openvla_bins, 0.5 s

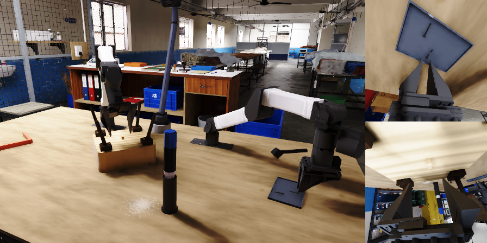R -242 42 983, 28 92 -26, 88 -14 45, 74. L 369 206 793, -1 96 29, 24 -28 93, 17. Camera 1220, 2 -95 -30

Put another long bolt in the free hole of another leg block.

128 128 128 129 127 128 253 127 129 129 130 127 128 43
